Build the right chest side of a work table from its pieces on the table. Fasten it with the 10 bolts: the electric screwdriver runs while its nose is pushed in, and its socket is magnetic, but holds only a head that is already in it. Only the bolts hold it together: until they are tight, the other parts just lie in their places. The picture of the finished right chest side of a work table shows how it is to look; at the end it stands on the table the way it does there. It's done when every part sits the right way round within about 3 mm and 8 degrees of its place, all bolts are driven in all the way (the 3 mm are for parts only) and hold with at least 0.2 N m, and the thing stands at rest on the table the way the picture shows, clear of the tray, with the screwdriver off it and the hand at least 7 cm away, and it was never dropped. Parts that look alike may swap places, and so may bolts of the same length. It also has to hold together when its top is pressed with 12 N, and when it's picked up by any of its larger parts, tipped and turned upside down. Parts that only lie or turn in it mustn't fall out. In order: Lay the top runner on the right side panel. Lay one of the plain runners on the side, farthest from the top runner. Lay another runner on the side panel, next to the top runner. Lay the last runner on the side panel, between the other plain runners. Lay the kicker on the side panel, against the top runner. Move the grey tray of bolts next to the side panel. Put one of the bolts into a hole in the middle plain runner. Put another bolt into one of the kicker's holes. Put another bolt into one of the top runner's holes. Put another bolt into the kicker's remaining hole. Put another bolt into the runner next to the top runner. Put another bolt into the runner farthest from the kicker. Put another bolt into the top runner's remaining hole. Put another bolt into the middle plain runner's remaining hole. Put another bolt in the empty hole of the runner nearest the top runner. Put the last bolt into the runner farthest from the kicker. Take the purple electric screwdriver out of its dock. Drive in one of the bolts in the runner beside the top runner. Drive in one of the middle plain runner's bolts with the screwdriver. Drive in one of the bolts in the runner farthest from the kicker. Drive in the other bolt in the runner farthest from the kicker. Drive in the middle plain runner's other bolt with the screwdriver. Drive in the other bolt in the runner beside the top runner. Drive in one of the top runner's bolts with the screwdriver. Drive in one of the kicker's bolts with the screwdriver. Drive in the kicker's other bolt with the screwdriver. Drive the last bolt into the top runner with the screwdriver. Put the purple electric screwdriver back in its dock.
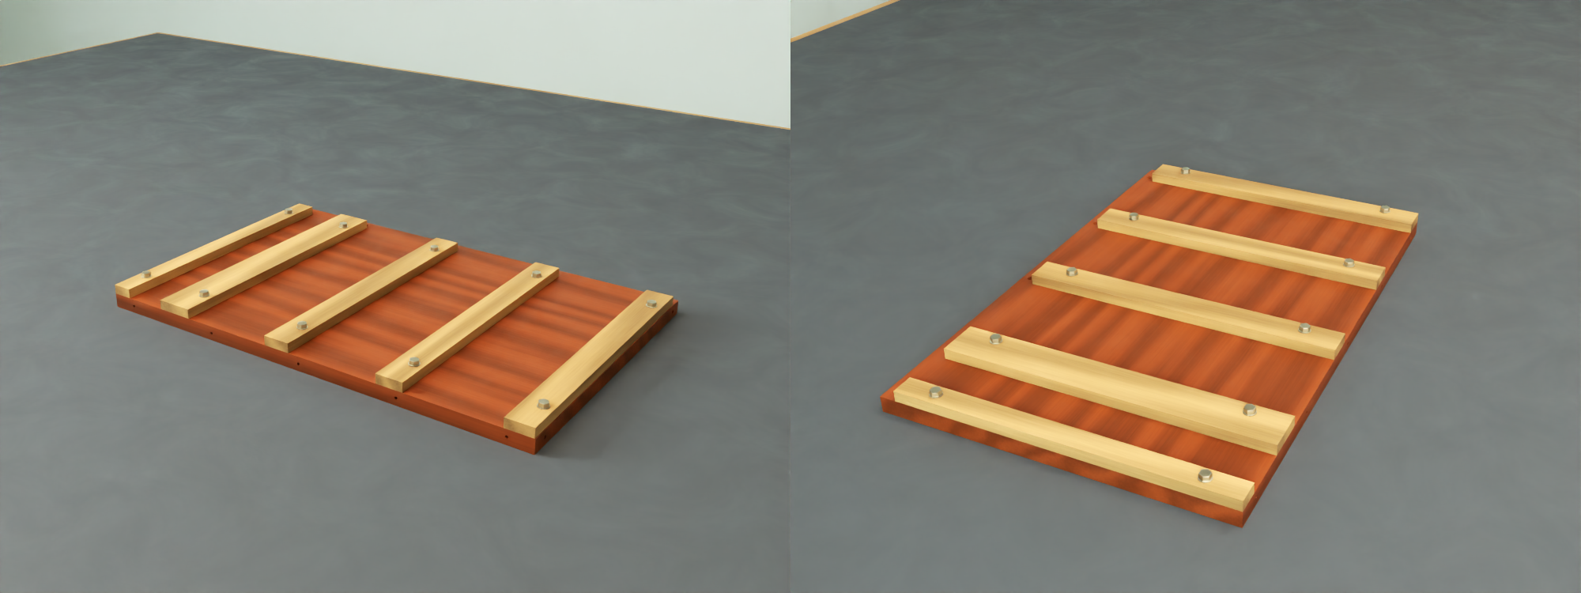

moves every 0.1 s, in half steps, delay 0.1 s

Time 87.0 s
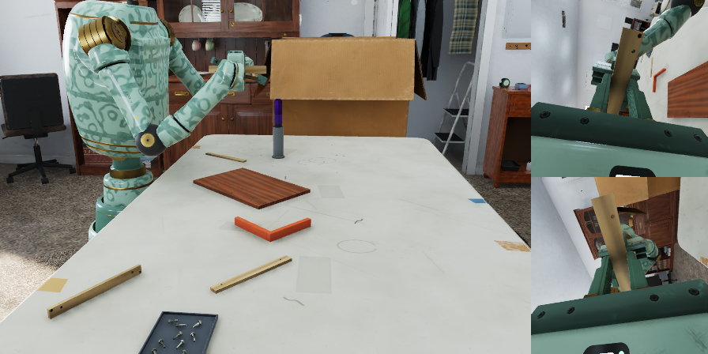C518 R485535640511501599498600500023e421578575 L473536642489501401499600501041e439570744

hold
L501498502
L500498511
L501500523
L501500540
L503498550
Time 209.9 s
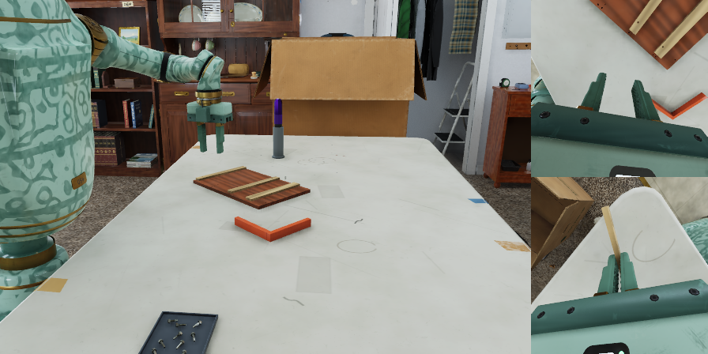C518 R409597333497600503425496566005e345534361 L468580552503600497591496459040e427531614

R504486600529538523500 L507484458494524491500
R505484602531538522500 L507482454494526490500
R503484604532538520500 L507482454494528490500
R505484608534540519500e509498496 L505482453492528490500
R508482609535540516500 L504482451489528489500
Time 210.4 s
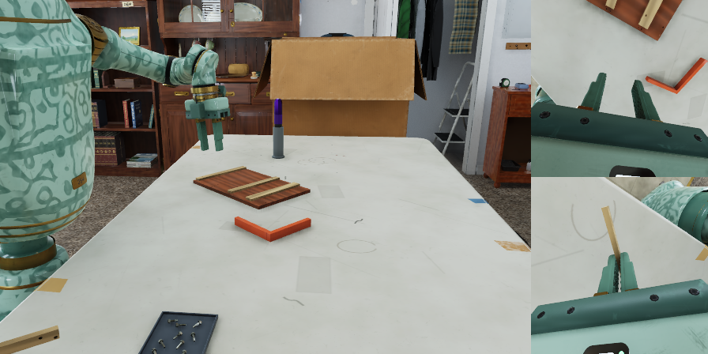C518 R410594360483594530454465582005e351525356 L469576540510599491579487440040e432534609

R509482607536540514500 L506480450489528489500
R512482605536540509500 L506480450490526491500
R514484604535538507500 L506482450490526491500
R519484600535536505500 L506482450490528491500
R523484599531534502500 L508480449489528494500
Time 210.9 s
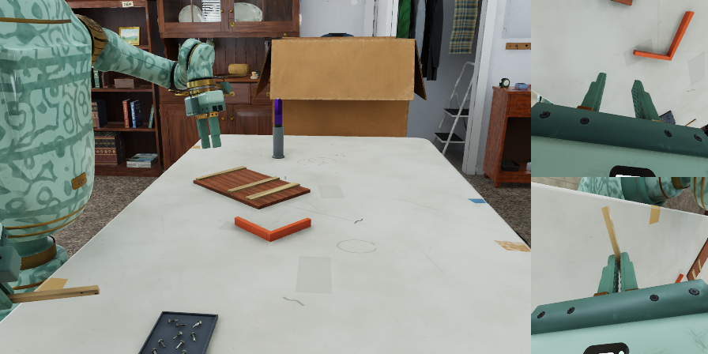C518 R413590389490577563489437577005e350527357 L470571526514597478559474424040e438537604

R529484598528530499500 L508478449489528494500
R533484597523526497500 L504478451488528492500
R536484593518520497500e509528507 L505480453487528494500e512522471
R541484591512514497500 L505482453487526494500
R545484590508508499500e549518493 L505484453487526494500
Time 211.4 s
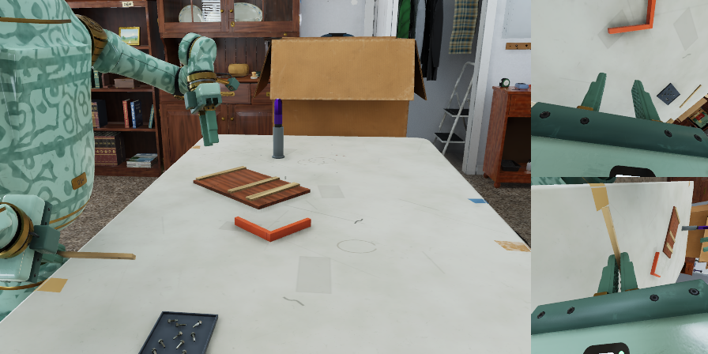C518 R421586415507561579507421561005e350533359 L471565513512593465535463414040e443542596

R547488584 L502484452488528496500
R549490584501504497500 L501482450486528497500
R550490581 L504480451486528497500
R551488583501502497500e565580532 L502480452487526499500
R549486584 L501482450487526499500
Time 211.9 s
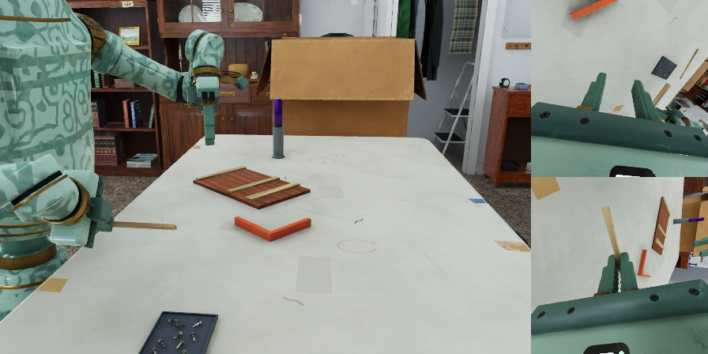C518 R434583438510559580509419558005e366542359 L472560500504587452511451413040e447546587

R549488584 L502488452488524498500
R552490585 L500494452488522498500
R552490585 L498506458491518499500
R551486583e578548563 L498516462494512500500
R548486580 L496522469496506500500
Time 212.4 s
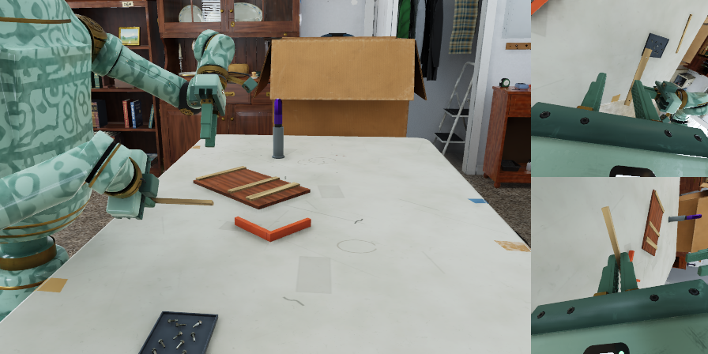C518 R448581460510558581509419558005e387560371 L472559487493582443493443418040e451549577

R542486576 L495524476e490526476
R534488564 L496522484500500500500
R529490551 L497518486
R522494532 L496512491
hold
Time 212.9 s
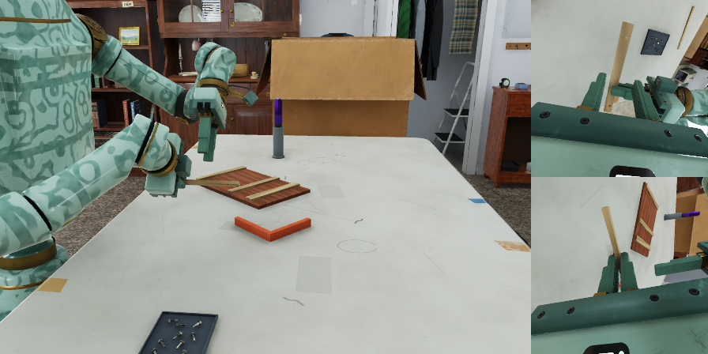C518 R458578478511558581509419558005e404567385 L471565481491581442490442419040e449555571

R501498502 L497500499
R498498501
hold
hold
hold
hold
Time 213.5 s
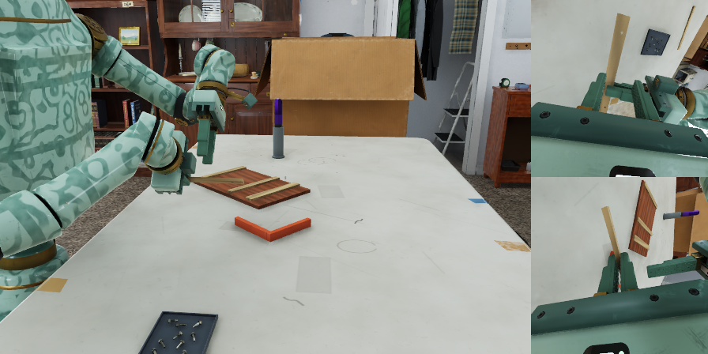C518 R460578480511558581509419558005e405567387 L471565480491581442490442419040e449555570

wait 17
L500500500500500500492
L499512498
L500528496498502501500
L500536494
L500534494
L499526492
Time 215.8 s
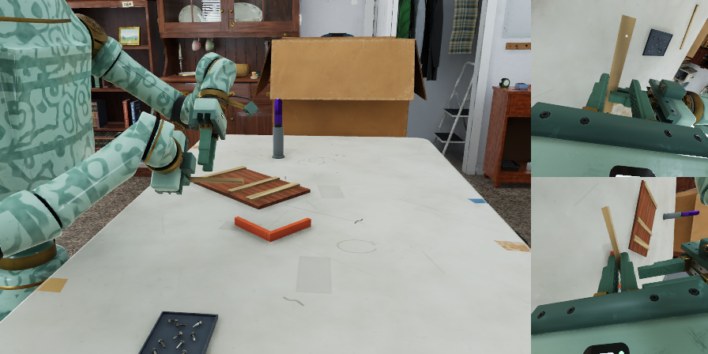C518 R460578480511558581509419558005e405567387 L471570479490581442490441420032e446558570

L498520490
L499512492
L498508494499500498468
L498504496
hold
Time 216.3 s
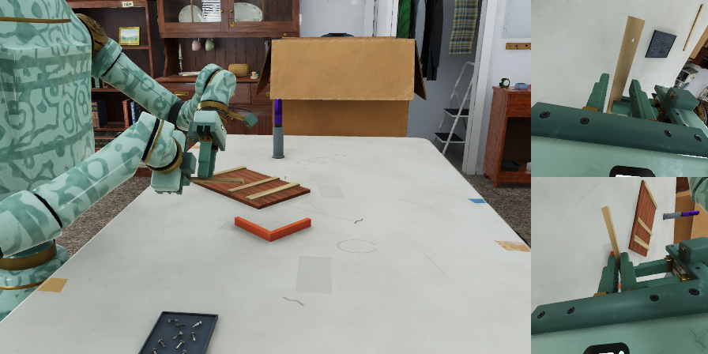C518 R460578480511558581509419558005e405567387 L471576477490581442490441420021e444561568

hold
hold
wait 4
Le528454532
R498500501500500500518
R499498503
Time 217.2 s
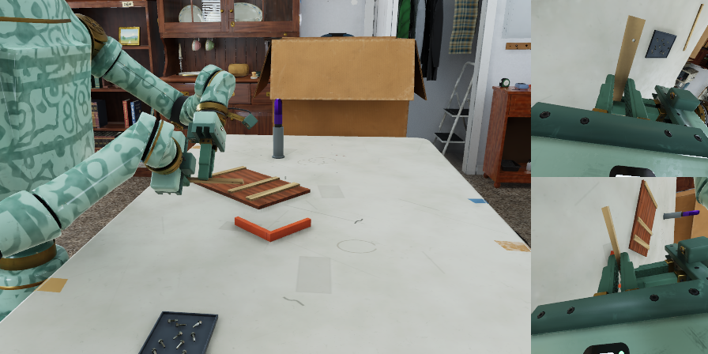C518 R460578480511558581509419557006e405567387 L471576477491581442489441420017e447558570

L498500501500500500500
hold
R498498496
R498492490
R498484479 L499498498
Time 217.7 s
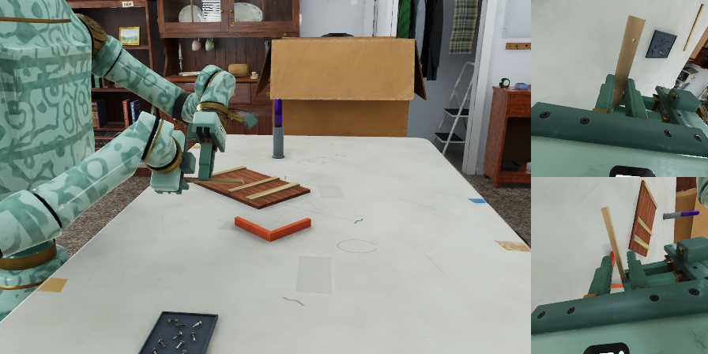C518 R459577479511558581509419558023e405567387 L471576477491581442490441420017e448556572

R496476465
R493470455e488480466
R490468454
R491472463
R496484480
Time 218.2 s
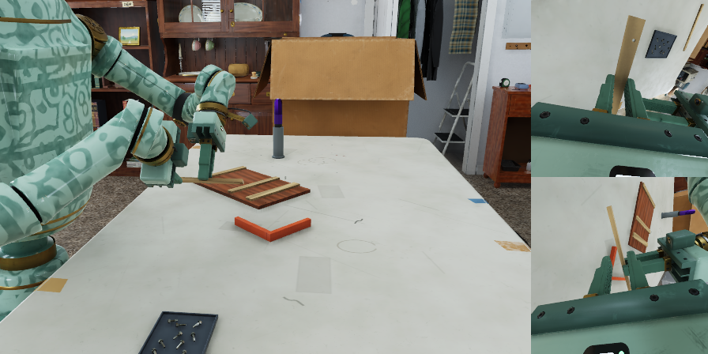C518 R458570469511558580509419558023e403562379 L471576477491581442490441420017e448556572

hold
hold
hold
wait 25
R499498498 L500500504500496500500
R497500493498500501500 L504502520503482501500
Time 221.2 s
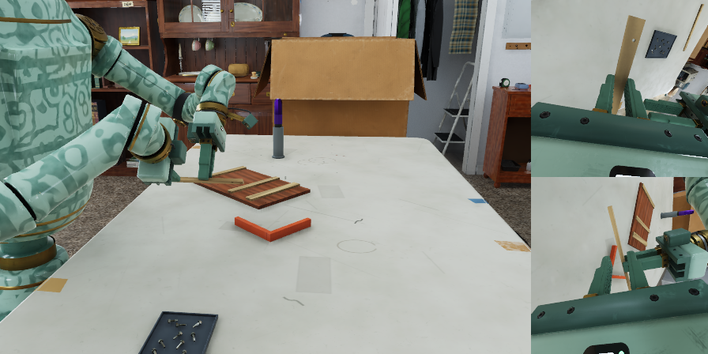C518 R457569468511558581509419558023e402561377 L471576477491581442490441420017e448556572

R497504486494500500500 L506506536506464500500
R497504482490500502500 L506508547508452499500
R495504476490500502500 L507508553509446501500
R493506473487498501500 L508510557508444503500
R492508469486498502500 L509510559508444503500e479498532
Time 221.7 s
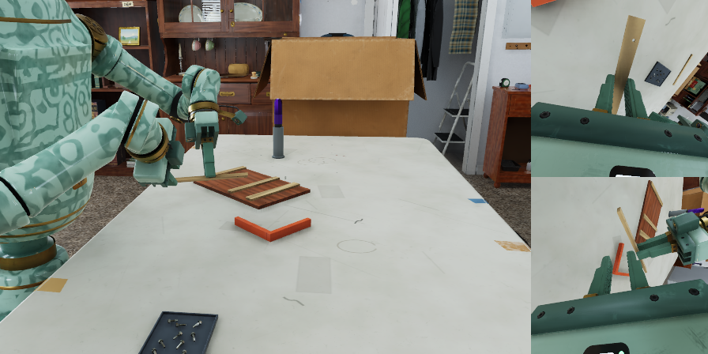C518 R457570463510564576510423563023e402558374 L473578488512584447522446419017e444555581

R492508469486500502500 L508508562508442503500
R493508466486500502500 L506508562509442505500
R495508465486500502500 L505510561509442507500
R495508467486500502500 L505510561507444508500
R494508468484500502500 L506510562507444506500
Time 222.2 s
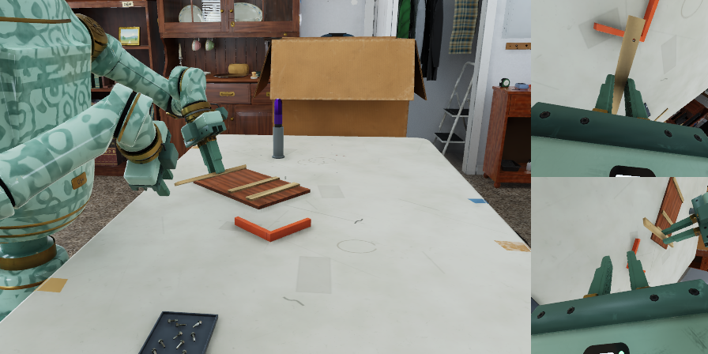C518 R455573454509574567511432573023e401552369 L476580505532588466564453439017e439553589

R494508468484500502500 L504510563506442509500
R495508465486500502500e495486489 L501510562506442509500e494494513
R495510465486500502500 L501510560506442509500
R493508466484500502500 L499510561504442509500
R494506468484500502500 L499512561502442510500
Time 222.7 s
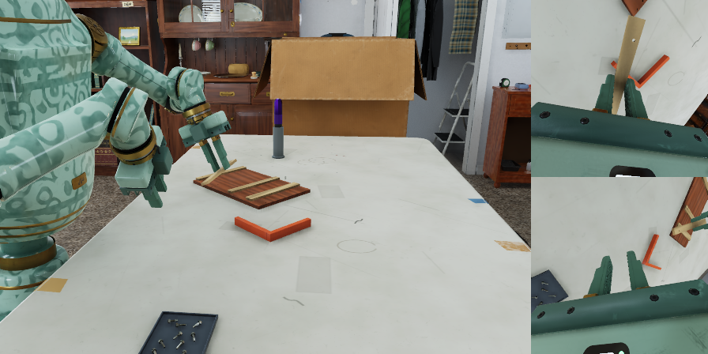C518 R453575445508583556512444582023e399547365 L477583522538592490590460480017e437551594

R494506468486500502500 L500512563500442511500
R491508467486500502500 L501510562499442509500
R490508465486500502500 L499510561499444509500
R493506466484498502500 L495510558499444509500
R493506466484498502500 L495508558497442508500
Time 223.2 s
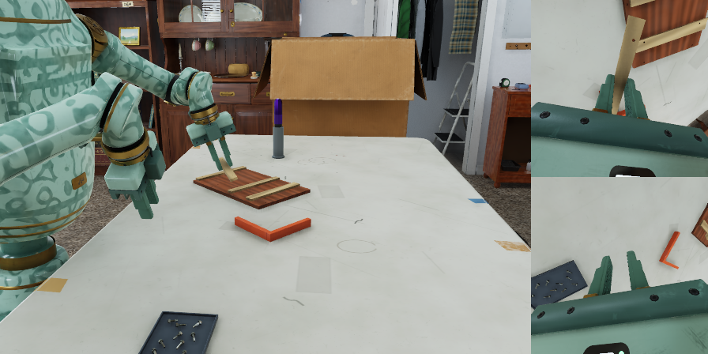C518 R451577436506590544513456589023e398542362 L477586539530595508590469530017e436546600

R495506467486500502500 L498508559495442509500
R494506468486500502500 L497508557495442509500
R493506466484500502500 L497510555494444507500
R492506464484500502500 L497510555494444507500e479488522
R494506464486500502500 L498510555493442505500
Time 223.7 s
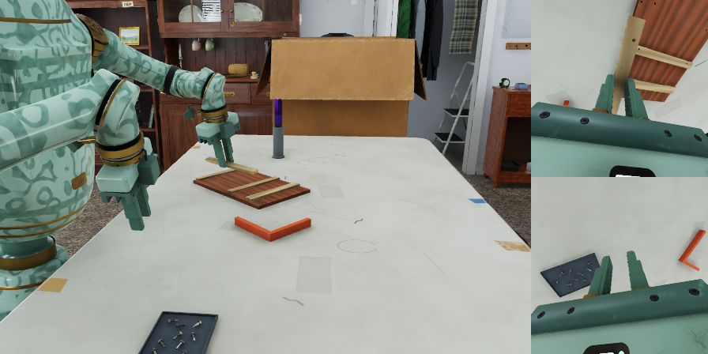C518 R449579426504595530513469594023e397538360 L476589555516597517563477574017e432540607

R495506465486500502500 L498510555493442505500
R495506465486500502500 L498510553493444503500
R493504466486500502500 L498510555492444501500
R492504469486500502500 L499508556492444501500
R492504471486500502500 L500508554492444501500
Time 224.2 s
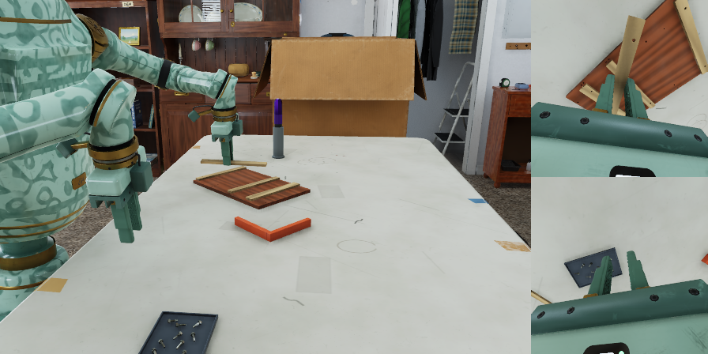C518 R448581417503598517514482598023e395534358 L476592570504599515515485598017e426535613

R493504473487500501500 L502508553491444499500
R494504474490500502500 L500510554490442497500
R495502476490500502500 L498510553492442497500
R495502478490500502500 L500512552492444497500
R496502480490500502500 L501516549492446497500
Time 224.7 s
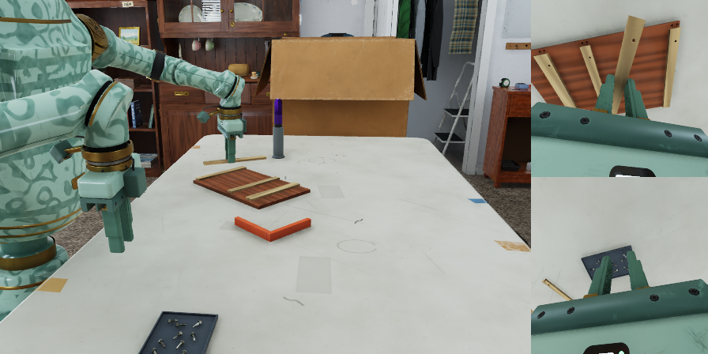C518 R446582410501600507514493599023e394532357 L476595584499600507462493592017e418529619

R497502482492500501500 L499526546494452496500
R496504484494500500500 L500534537496462495500
R496504484494500500500 L502540521497478497500
R497502488494500500500 L501538508499492498500
R500500494 L501524502
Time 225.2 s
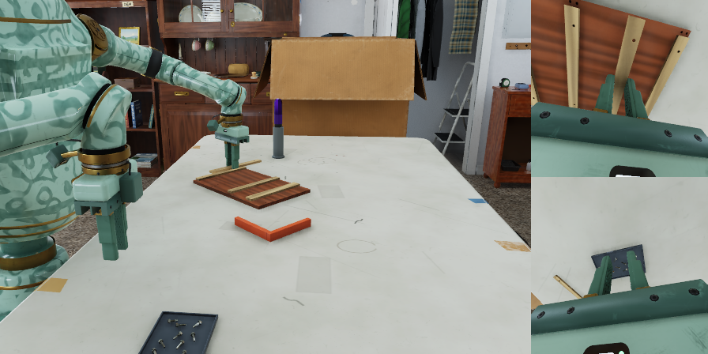C518 R445583405500600500514500599023e393531356 L476604593499600502433498574017e414527621

hold
L497498499500500500500
hold
hold
hold
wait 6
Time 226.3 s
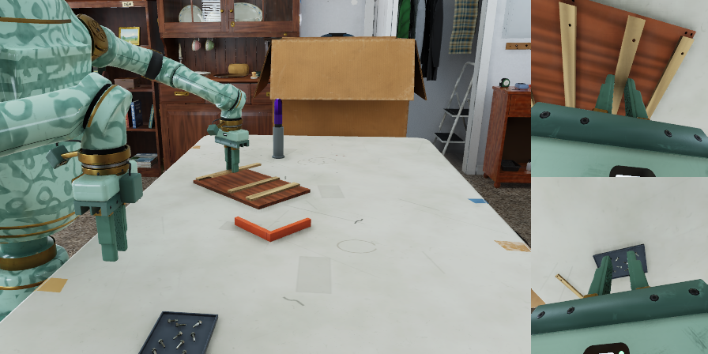C518 R445583405500600499514501599023e393531356 L476606593500600502433498574017e414529620

hold
hold
L500500500
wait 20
L501504502
L503516503
L503524503
L503522501499498498500
L501518502
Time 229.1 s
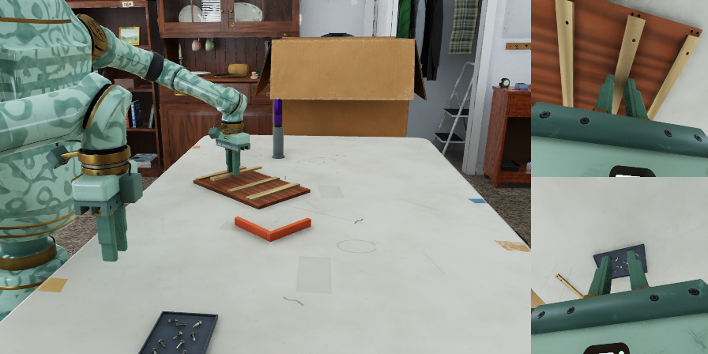C518 R445583405500600499514501599023e393531356 L476609594499600502433498574017e415531620

L500512500
L500508500
L500506500
L498506501
L498506501
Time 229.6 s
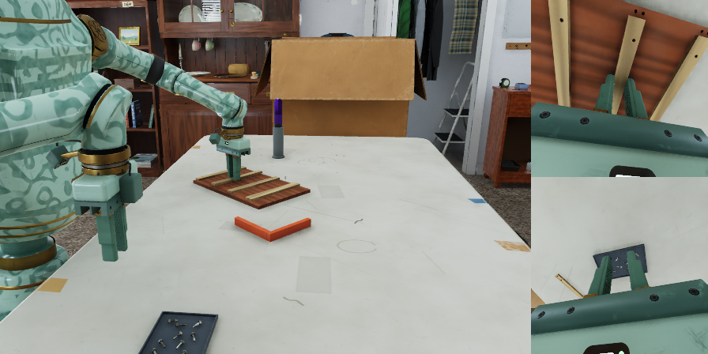C518 R445583405500600499514501599023e393531356 L477613594500600502432499574017e415532619

hold
L500504500
L500502500500500500500
hold
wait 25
L500502500500500500514
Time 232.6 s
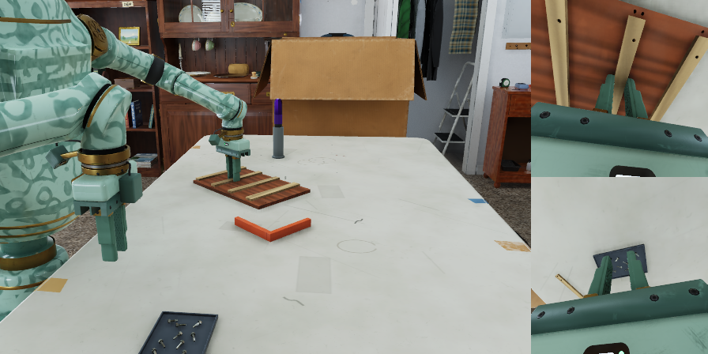C518 R445583405500600499514501599023e393531356 L476613594500600502433499574017e415533619

hold
L500500500
L500496500
hold
hold
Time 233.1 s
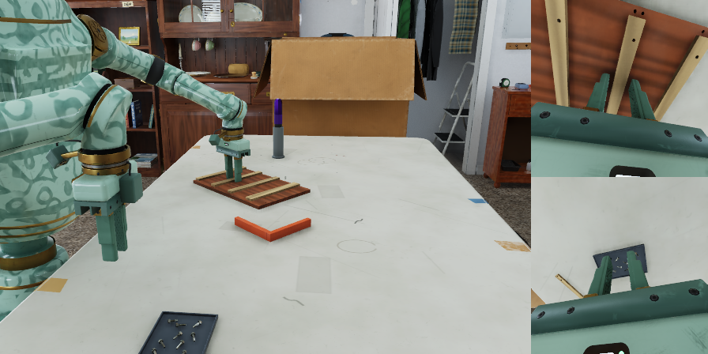C518 R445583405500600499514501599023e393531356 L476613594500600502433499574031e415533619

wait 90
R506504487500498500512 L500486500
R517512461500494500500 L500464500500502500500
R529518439500492500500e481504497 L496446491500508500500
R539520426500490500500 L491436478500518500500
R543522420499488498500 L488436464500530500500
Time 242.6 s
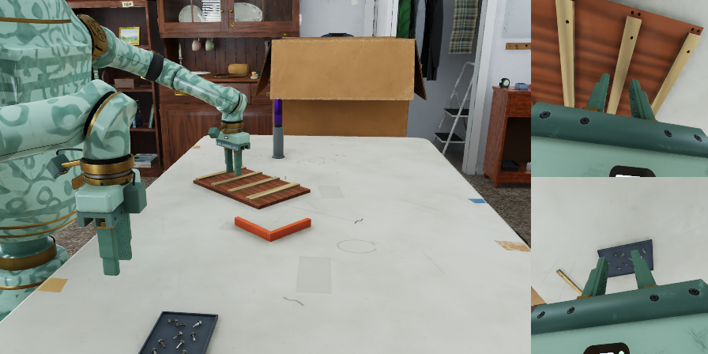C518 R449585397500600499510501599035e391531356 L476607593501600502435499576031e415529620

R542522416499488498500 L486448450501540502500
R542524416499488498500 L482458440501546502500
R545526415499488498500 L481466437498548501500
R545526415500488500500 L482470440500550500500
R545522413499488498500 L482470440501550502500
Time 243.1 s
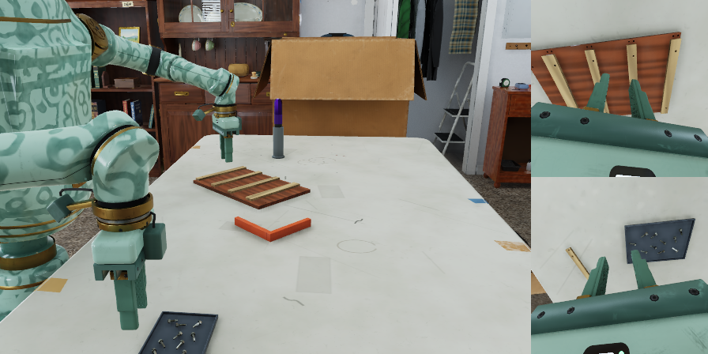C518 R460592375500600500499500600035e391533356 L472593580502600502466499594031e415526621

R545524415497488499500 L482472440499548503500
R546526417497488499500 L482472440498548501500
R545528424499490498500 L485474441500548500500
R539530430498490496500 L486474443500546500500
R528534447497492497500 L486476450500540500500
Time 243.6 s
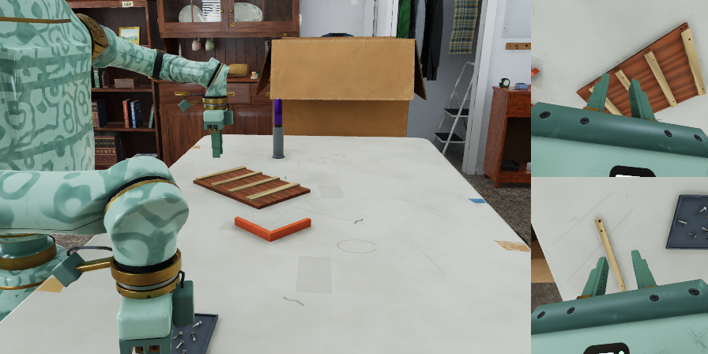C518 R472599352500600501488499599035e402539362 L468585564502600501512498599031e421529618

R517540472 L487478458501534502500
R507532491497498499500 L491484471501524502500
R504514498
R502502499
hold
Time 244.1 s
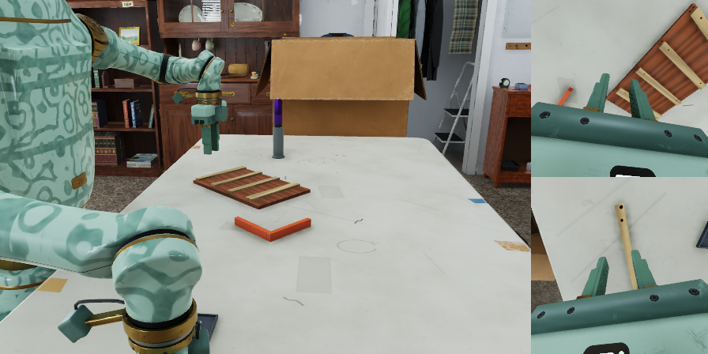C518 R476607344500600500484500599035e409542367 L466581555502600501538498593031e426532614

hold
hold
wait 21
R498500501500500500492
R499510507
R498522516
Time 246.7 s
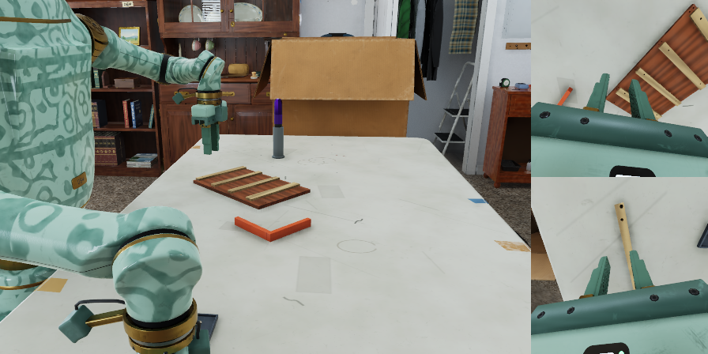C518 R476608344501600499484501599027e409542367 L466581555502600501537498593031e426532614

R498528520
R498530516
R499526509
R500520504
R498514501
